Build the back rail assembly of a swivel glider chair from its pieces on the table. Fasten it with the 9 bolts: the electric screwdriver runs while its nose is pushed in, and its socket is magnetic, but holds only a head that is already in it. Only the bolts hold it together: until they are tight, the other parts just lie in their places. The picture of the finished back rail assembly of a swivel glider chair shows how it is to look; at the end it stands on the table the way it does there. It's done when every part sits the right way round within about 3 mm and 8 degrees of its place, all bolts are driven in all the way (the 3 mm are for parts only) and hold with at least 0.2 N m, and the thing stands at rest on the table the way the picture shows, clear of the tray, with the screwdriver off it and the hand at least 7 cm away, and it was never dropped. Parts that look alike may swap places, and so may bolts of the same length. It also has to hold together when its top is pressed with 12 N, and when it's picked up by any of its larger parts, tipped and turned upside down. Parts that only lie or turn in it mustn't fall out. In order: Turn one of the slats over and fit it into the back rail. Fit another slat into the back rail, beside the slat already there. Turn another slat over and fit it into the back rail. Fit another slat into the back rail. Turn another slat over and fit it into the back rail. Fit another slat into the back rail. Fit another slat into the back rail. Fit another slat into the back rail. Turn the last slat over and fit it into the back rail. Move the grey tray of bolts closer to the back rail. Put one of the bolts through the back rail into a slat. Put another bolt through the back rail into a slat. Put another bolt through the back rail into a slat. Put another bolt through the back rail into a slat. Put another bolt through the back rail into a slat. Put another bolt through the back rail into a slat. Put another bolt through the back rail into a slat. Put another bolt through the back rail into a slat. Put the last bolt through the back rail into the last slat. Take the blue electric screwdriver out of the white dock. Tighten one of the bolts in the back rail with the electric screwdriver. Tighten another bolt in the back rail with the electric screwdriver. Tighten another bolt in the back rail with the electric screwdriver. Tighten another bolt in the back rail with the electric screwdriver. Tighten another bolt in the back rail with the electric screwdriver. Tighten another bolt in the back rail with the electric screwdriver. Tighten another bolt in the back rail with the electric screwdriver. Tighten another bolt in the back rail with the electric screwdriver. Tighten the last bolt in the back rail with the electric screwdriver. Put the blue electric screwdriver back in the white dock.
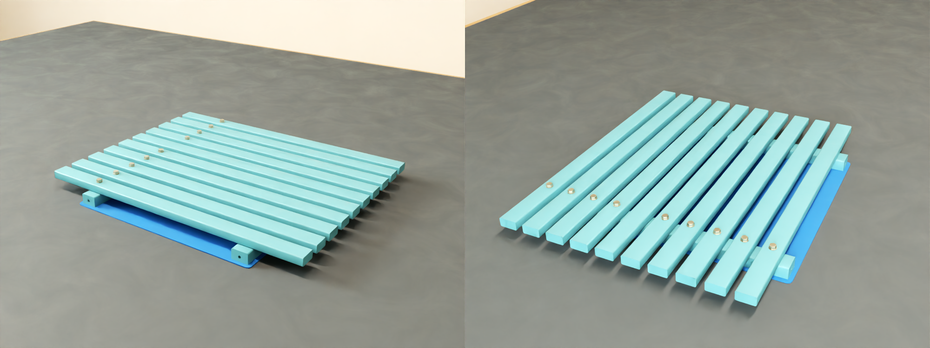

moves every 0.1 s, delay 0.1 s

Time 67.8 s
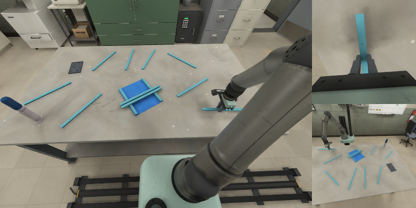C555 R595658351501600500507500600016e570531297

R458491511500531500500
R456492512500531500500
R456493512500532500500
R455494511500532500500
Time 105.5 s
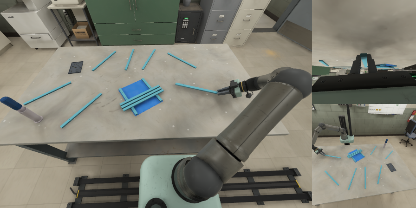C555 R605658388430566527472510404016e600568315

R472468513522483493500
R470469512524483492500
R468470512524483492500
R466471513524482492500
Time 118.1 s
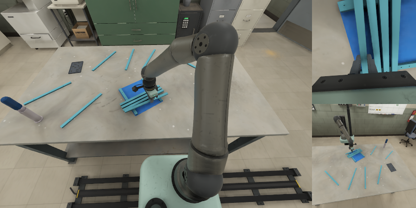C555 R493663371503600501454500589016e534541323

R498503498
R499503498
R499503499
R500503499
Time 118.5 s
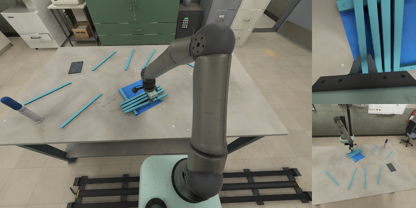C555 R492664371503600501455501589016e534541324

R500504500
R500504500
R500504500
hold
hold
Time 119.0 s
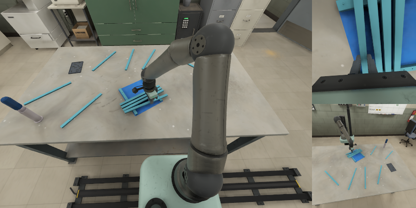C555 R492665371503600501455501589016e534542325

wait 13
R499503500
R499501500500500500514
hold
R499500500
hold
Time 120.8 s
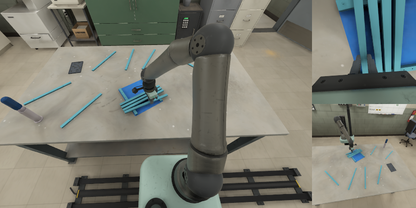C555 R492665371504600501455501589016e533542324

hold
hold
hold
R500500500503499502500
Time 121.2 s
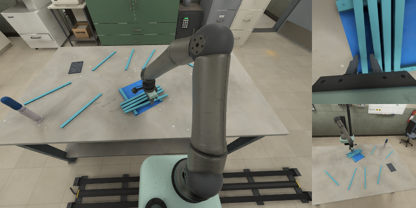C555 R492665371504600501455501589030e533542324

R500499500506497505500
R501497500510495507500
R500495501514494509500
R499495501513495509500
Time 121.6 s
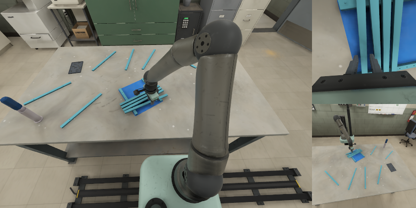C555 R492664371495599513450487586030e535539321

R499497502510496507500
R498499504506498505500
R496500505502499502500
R497501507
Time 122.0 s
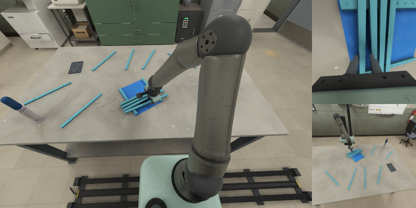C555 R491663372485596525448471580030e535535316

R496501506
R497500504
R498500503
hold
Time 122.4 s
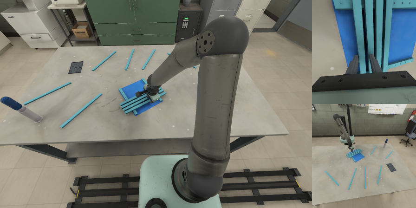C555 R490663374486596525448471580030e535536317

hold
hold
R501500499
hold
hold
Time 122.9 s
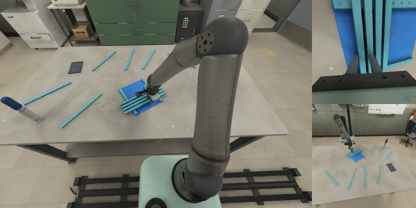C555 R490663374486596525448471580030e535536317

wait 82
R500499500
R500494500
R500487502500499500504
R501480510502497498500
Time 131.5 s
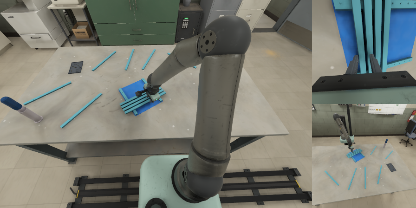C555 R490661374485596525448471580030e536535317

R502476521503495497500
R504478533505491495500
R507483542506488493500
R508486546507487492500
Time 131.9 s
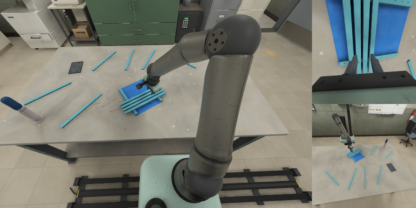C555 R492652386489595529438470572034e539535315

R510487547507487492500
R510490548507487491500
R509493549507487491500
R508495549506487491500
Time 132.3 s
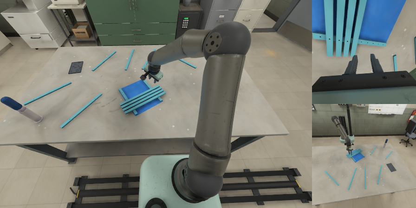C555 R496647407494593536421474555034e541540323

R508496549506488491500
R507498551507488491500
R507500551507487490500
R509503550506487490500
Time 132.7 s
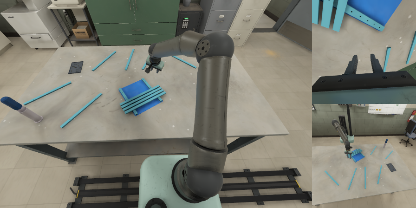C555 R500645429500590544409482537034e541550333

R509506549506488490500
R510509548506489490500
R508510544505489490500
R506509533504492492500
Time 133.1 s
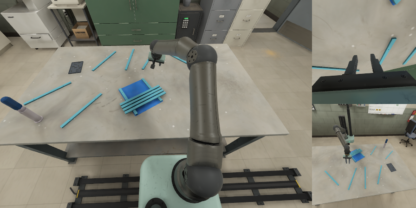C555 R505648450505586551402494519034e539565343

R503506521503495495500
R500502510502497498500
R500501503
hold
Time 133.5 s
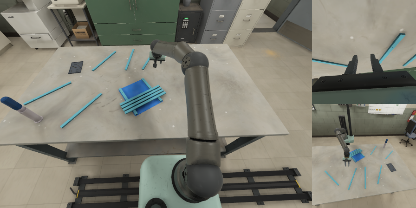C555 R506650458506584554401500511034e536574348

hold
hold
B500503500
B500512500
B499524500
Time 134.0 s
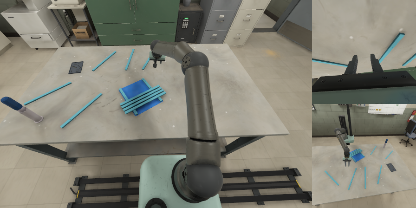C555 R506650458506584554401500512034e537574348

B499536500
B500546501
B499555501
B499560501
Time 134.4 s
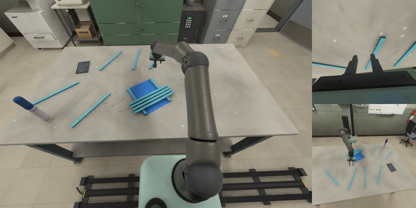C555 R506650458506584554401500511034e539574348

B499563500
B499563500
B499560501
B499555501
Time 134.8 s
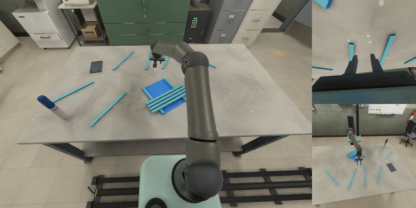C555 R506650458506584554401500512034e537574347

B499548500
B499539500
B500527500
B500515500
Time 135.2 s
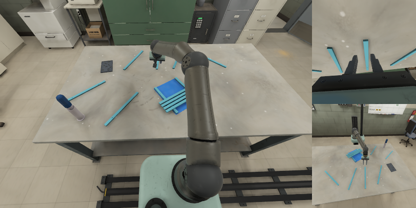C555 R506650458507584554401500512034e538574348

hold
hold
hold
hold
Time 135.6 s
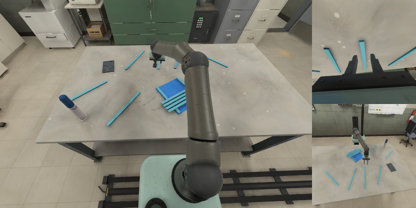C555 R506650458506584554401500512034e536574348

hold
hold
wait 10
R500503501
R501508504
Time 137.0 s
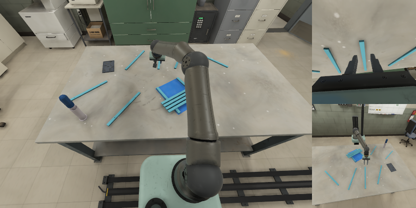C555 R506650458506584554401500512034e536574348

R502515508
R504522512
R504525513500501500500
R503523511
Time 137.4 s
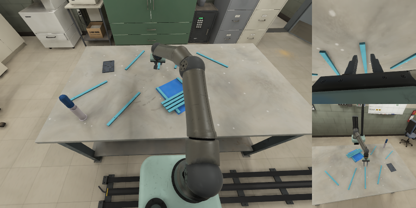C555 R507658462507584554401500512034e536580350

R502519508
R502514504
R500509501
R499504500
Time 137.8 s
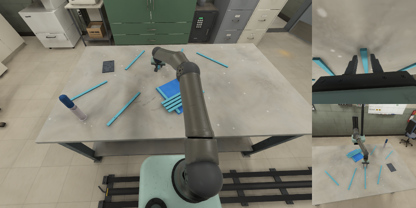C555 R508665465507584554401500513034e534588353

R499503500
hold
hold
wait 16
R500500500500500500466
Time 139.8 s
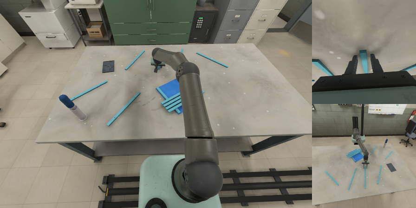C555 R508666465507584554401500512034e534589353

hold
hold
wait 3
R500499500
R500496500
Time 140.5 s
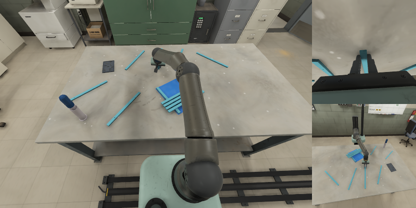C555 R508666465507584554401500513016e534589353

R500491498500501500500
R498483491499505500500
R495477483498510501500
R491478470497516501500
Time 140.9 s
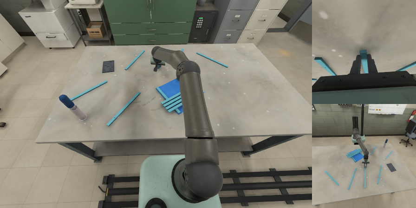C555 R507662463508585553401500516016e533585352

R490483459497523501500
R489489451497527501500
R488495448498529500500
R487500446499530499500e476478484
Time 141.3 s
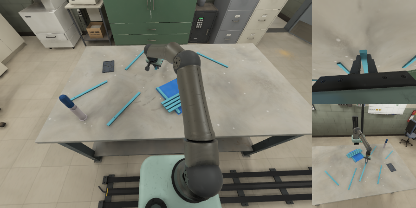C555 R503655447522587544411499546016e527570345

R486505447500529498500
R488514454501525498500
R490520462501521497500
R494522475501514498500
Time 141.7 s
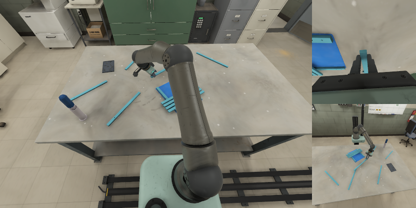C555 R497657424539586532438500578016e516562339

R497519486501507499500
R499513495500503499500
R499508499
R500505500
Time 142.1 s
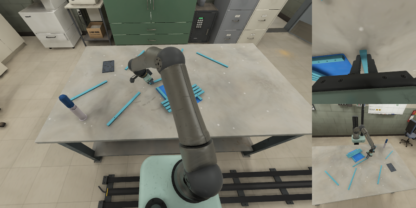C555 R495665417546585526450500586016e511565339

hold
hold
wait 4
R501501500500500501518
hold
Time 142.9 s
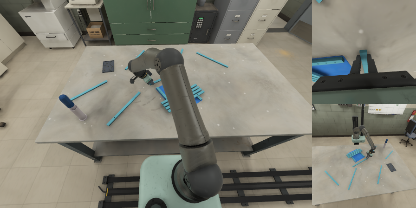C555 R495666417546585526450501586016e511565340

hold
hold
hold
R502498501499500502500
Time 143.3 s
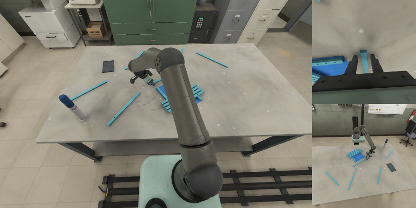C555 R496666417545585526450500586034e511565340

R508497505497500505500
R518497511494500509500
R527497515491500514500
R533498519490500517500
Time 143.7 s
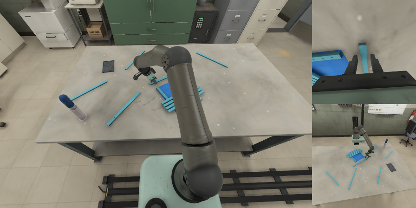C555 R501665420536591521450501586034e517565341

R536500522490500518500
R537502523491500516500
R538503523492500513500
R535504522493500511500
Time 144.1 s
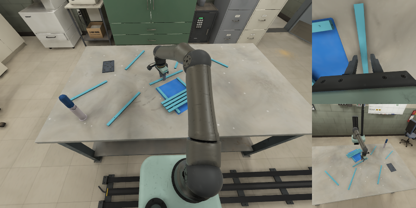C555 R517665429513599507450500586034e537571347

R531504519495500508500
R522504513497500505500
R512505507499500503500
R506505502
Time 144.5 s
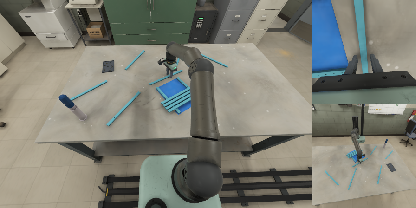C555 R529667436502600500449501586034e546584351

R502503500
hold
hold
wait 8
R500501500500500500466
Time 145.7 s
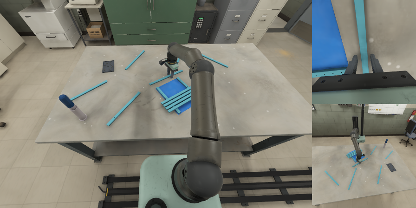C555 R530668436501600500450500586034e547585351

hold
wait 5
R499498501
R500494500
R501486497
